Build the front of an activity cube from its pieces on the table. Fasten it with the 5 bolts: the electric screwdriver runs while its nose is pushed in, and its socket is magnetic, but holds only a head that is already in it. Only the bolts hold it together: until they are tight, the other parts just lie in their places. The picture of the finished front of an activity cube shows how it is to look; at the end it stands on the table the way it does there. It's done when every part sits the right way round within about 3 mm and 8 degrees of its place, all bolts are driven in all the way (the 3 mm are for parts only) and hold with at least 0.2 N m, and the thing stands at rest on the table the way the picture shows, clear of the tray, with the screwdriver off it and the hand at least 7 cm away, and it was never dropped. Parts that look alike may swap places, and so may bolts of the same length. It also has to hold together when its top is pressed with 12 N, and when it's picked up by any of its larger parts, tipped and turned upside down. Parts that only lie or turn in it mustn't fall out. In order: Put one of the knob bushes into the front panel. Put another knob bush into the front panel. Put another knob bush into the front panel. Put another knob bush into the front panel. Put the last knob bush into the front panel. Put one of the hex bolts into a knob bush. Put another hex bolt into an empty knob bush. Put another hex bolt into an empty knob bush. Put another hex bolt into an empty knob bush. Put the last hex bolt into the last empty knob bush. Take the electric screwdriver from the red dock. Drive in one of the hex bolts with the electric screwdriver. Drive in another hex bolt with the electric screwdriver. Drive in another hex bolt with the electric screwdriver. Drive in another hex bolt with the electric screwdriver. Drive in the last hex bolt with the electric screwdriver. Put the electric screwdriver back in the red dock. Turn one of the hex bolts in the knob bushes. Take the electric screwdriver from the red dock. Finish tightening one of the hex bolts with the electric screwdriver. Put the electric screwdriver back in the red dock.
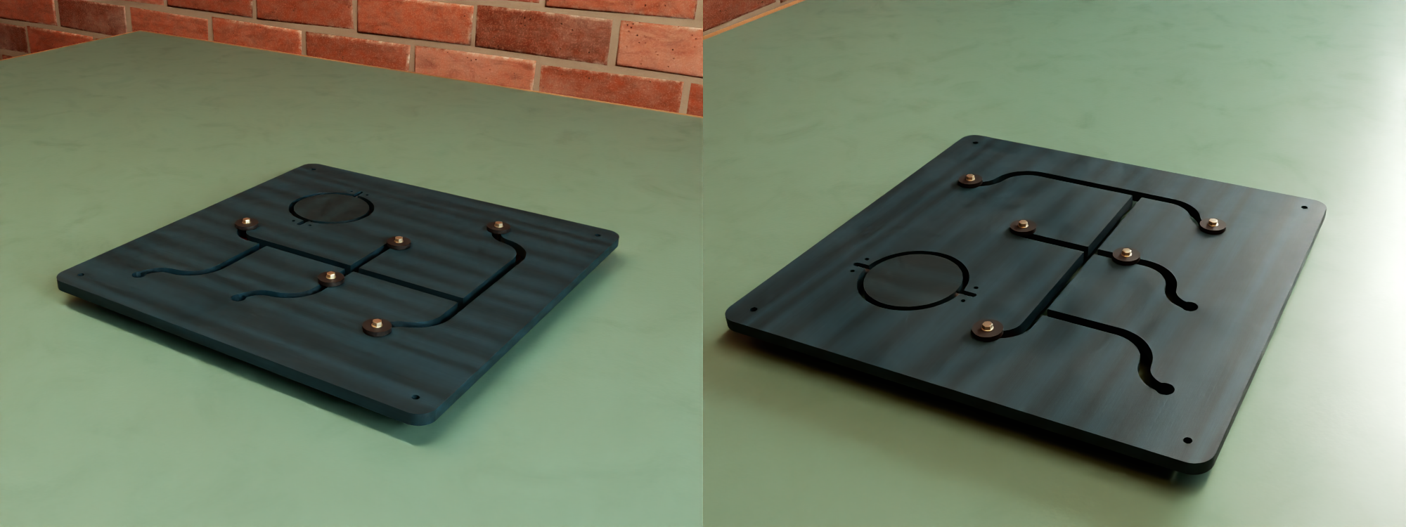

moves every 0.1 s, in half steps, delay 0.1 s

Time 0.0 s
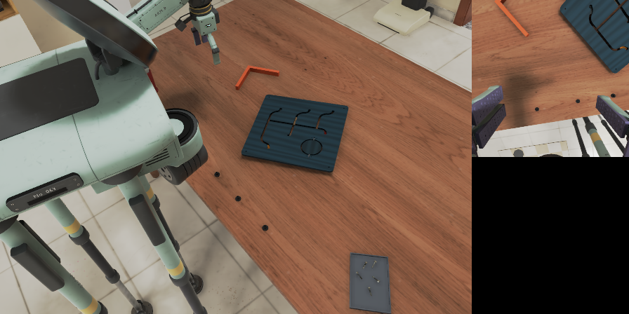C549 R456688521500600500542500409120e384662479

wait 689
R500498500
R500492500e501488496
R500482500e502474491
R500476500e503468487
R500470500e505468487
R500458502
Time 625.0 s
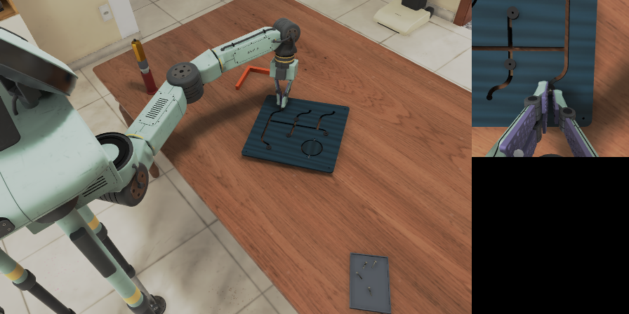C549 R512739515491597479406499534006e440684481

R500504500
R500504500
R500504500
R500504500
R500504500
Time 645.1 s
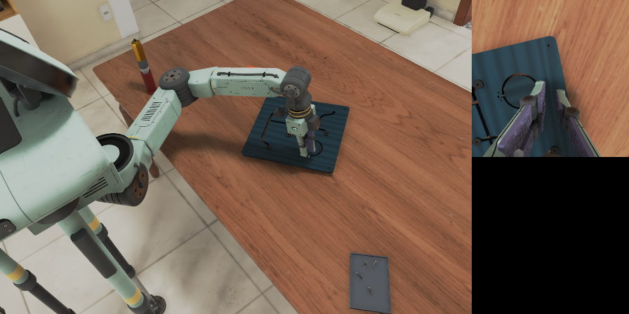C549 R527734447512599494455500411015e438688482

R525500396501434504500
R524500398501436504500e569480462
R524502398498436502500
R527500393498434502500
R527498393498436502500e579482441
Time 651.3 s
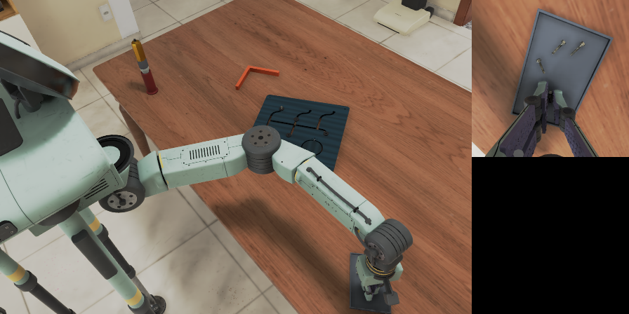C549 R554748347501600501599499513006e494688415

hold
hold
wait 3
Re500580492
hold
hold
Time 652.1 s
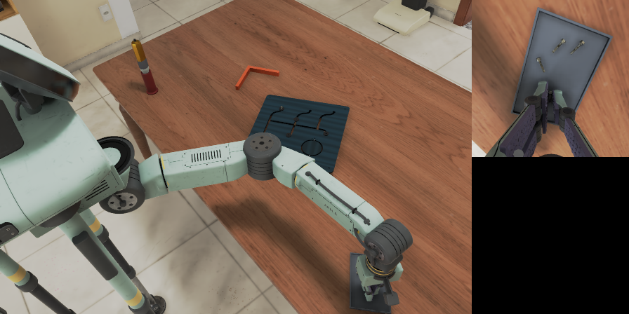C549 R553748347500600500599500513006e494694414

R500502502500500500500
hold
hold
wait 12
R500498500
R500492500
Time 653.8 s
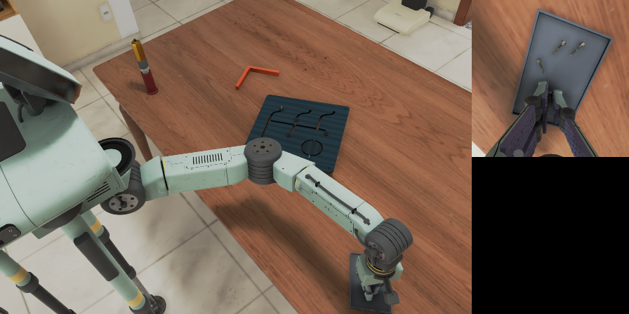C549 R553748347500600500599500513006e494698414

R500480502500502500500
R501468504500504500500
R501460520500516500500
R500456545500538500500
R499466566500552500500
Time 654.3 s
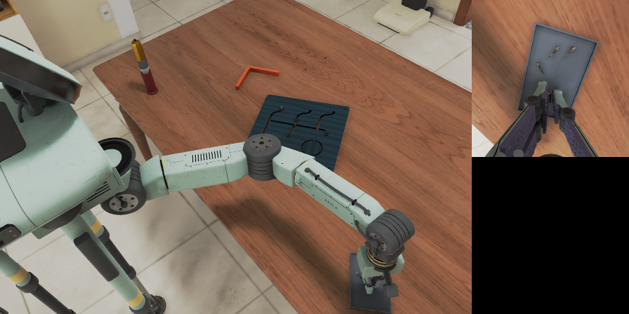C549 R554740350501600500600499504006e494696415

R499484576500560500500e485490559
R499498578500562502500
R497502579500564502500
R497504577500564502500
R499498576500564500500e478496554
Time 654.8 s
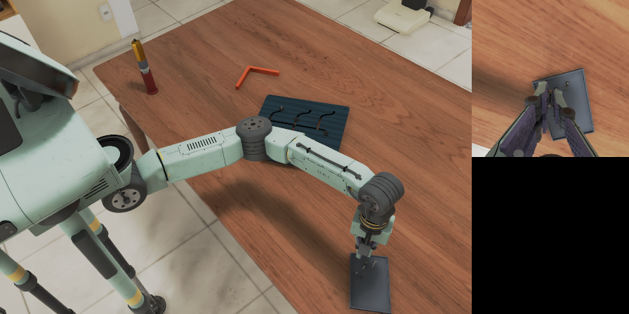C549 R553738370500600500587500450006e489694430

R499498576500564500500
R502498580502566500500
R504500579500564502500
R505502583500564502500
R502500582500564500500e473494543
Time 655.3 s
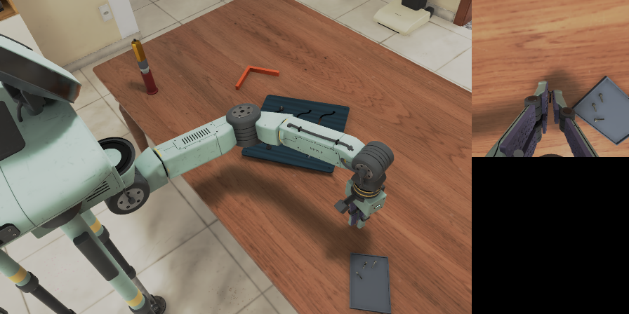C549 R554737392500600500543500410006e483694443

R500498580500564500500
R500498580502564500500
R502500580502564500500
R504498581500564500500
R505498583500564500500e478490528
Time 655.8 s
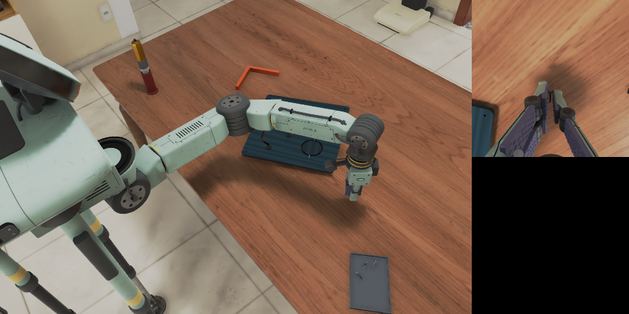C549 R554737413500600500485500401006e476694454

R506500579500564500500
R505500577502564500500
R506502579502564500500
R506498579500564500500
R504498579500564500500
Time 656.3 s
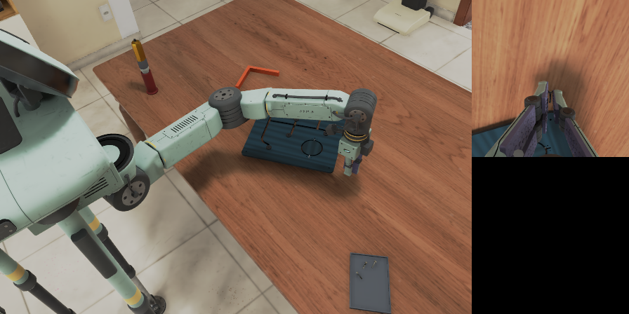C549 R555737435499600500432499426006e471692460

R503498577502564500500
R506500579502564500500
R508502578500564500500
R507502576500566500500
R506500572502564498500
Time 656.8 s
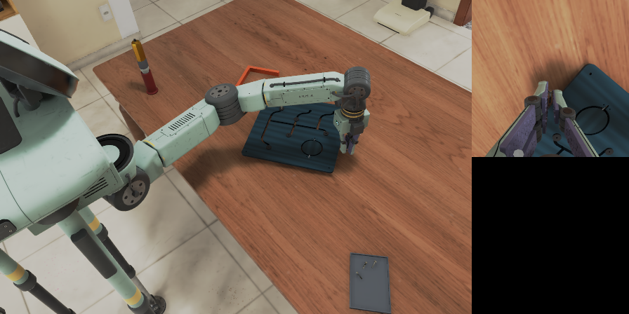C549 R557737456499600499403499476006e469691462

R505500577502564498500
R505506577502562500500
R506516560502550500500
R504524544502536500500
R501522524502520500500
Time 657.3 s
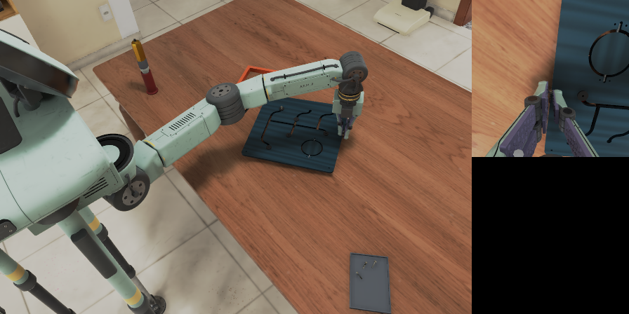C549 R558739474499600500404499528006e470690461

R500512508500508500500
hold
R500500500
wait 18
R500502500
R500506500500498500500
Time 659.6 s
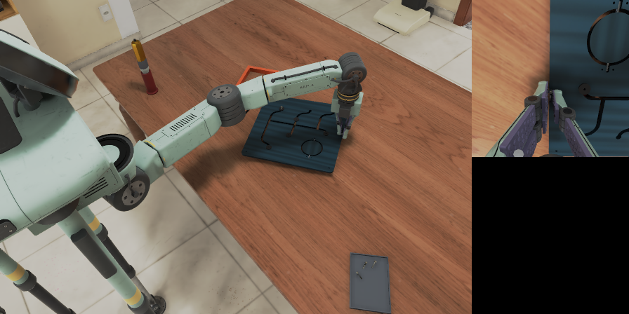C549 R558741476499600500406499534006e470691461

R498508502
R498508502
R500506500
hold
R500500500498500500514
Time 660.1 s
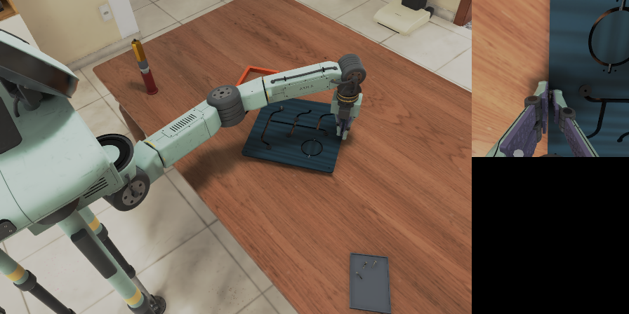C549 R558743476499600500406499533006e470692461

R500500500498500500507
R500500500
hold
hold
hold
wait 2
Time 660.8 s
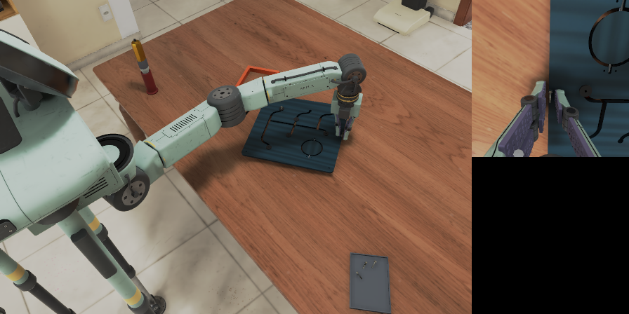C549 R558743476499600499406499533013e470691461

hold
Re505544493
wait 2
R500498500502500498503
R500490498505500497500
R500486498513500495500
R497488497529500491500
R496494493544500486500
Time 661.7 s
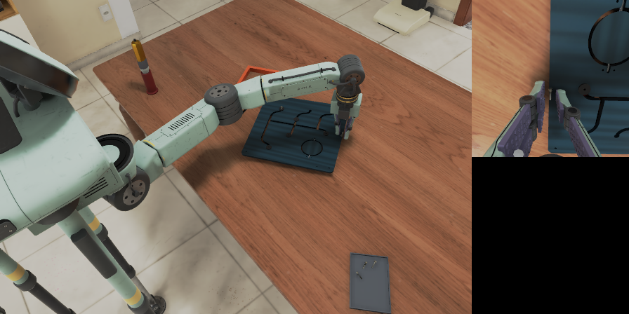C549 R558741476502600507405500533016e468691463

R495498489553500482500
R497498488557502481500
R497498488559502480500e484486512
R495498489559502478500
R493500489559500478500
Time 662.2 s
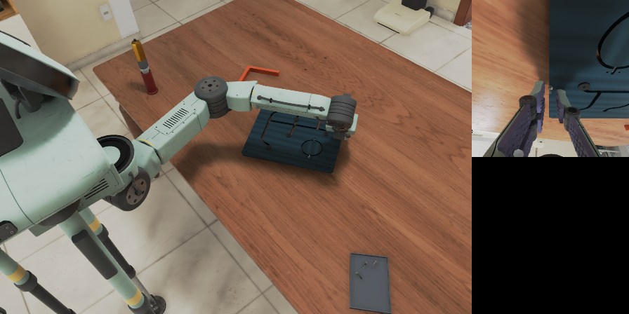C549 R557740473519582554406500533016e460690470

R495498489559500480500
R497500488557502481500
R498504490549502483500
R498512492538500487500
R499514496525500492500
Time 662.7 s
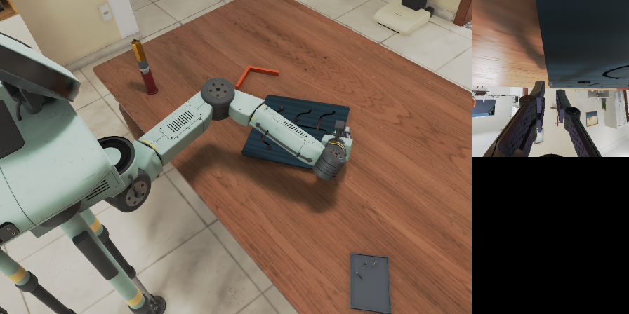C549 R556741470531541585406500535016e464689467

hold
R500502500502500500500
hold
hold
hold
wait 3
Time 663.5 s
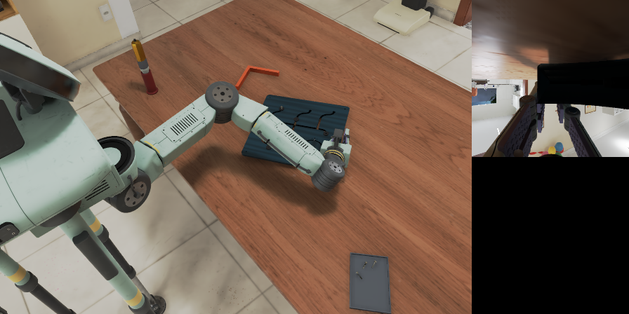C549 R556742470532534588406500535016e466691465

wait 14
R503504505
R504508509
R504508509
R502506508
hold
R500502502500500500484
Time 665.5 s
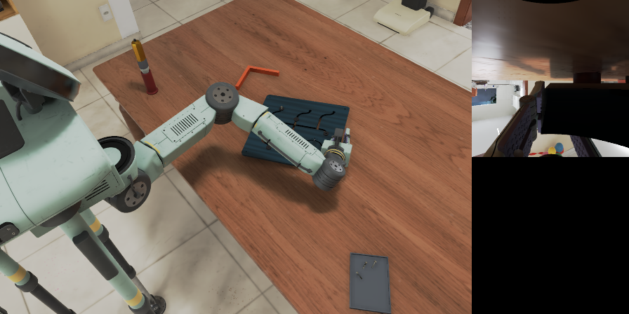C549 R557744472532534588406500535016e466692465

hold
hold
hold
hold
hold
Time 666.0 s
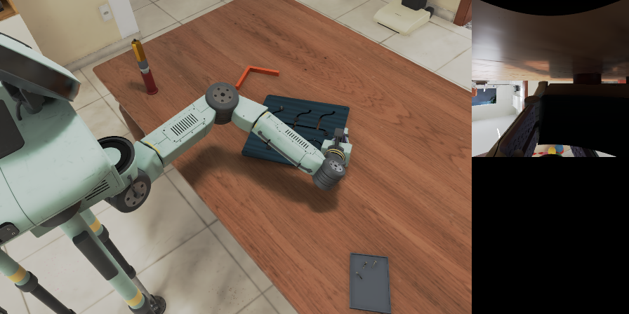C549 R557744472532534588406500535007e466692465

hold
hold
hold
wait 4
Re482568512
hold
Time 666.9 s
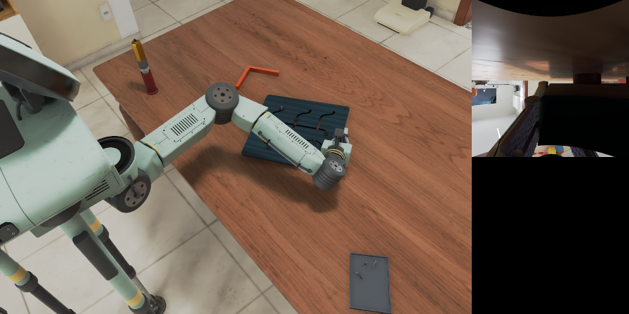C549 R557744472533534588406500535006e465697466

hold
hold
hold
hold
R500500500
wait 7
R500494500
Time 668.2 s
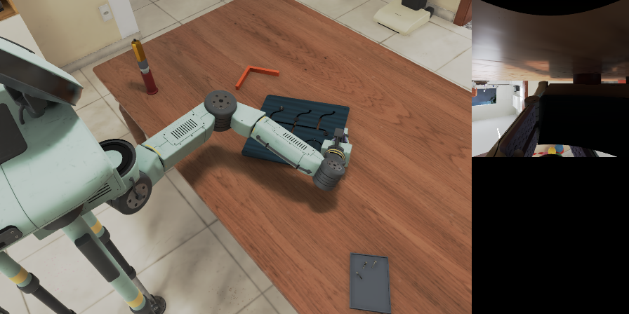C549 R557744472532534588406500535006e464701466

R500488500
R498478502498500500500
R495470507492500502500
R481466517477500507500
R465462526460500515500
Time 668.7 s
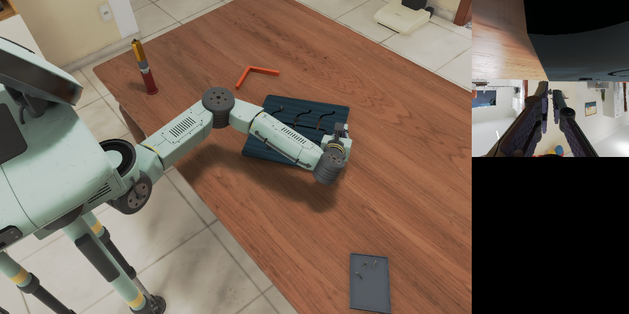C549 R556739473532538587406500535006e463698467

R453468535447500520500
R449480538441500522500
R450490540441500522500
R450490542441500522500
R450490542439500522500
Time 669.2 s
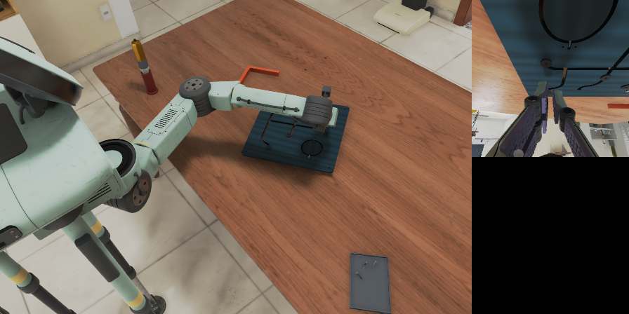C549 R543733482521579557406500535006e448695478

R450492542439498522500
R450498542441500522500e487490507
R450502542444500523500e493474504
R452508542445500521500e503468497
R456518541445500521500
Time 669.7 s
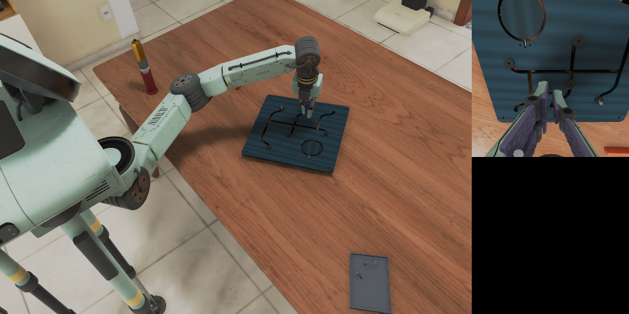C549 R530731494502600507406500535006e442693481

R468528530458500516500
R479538517476500510500
R490526510489500507500
hold
hold
